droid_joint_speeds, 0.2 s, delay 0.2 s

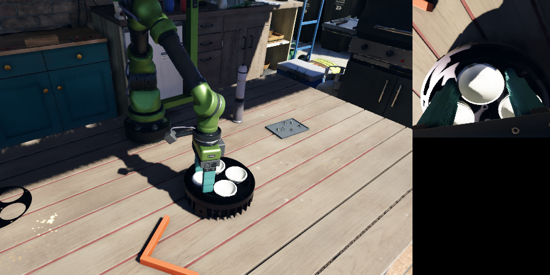R joints 29 28 31 109 -36 56 -70, 396 -34 72, 0 -3 -100, -93 36 -1, 65. Camera 861 -393 590, -66 51 -55, 59 80 4

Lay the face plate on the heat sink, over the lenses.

[0.16, -0.14, 0.01, -0.13, 0.06, 0.28, -0.28, 0.31]
